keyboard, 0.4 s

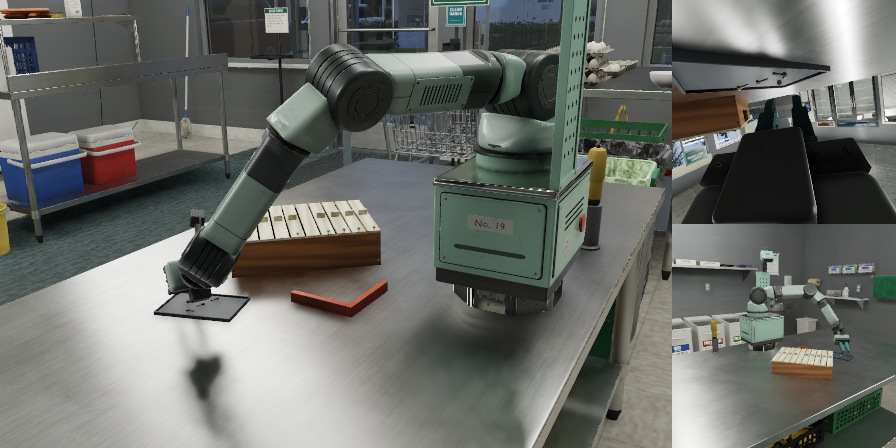R -286 468 1098, -38 52 76, -90 0 -44, 24. Camera 513, -1 31 95, 100 3 0

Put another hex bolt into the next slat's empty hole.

> f4 i1
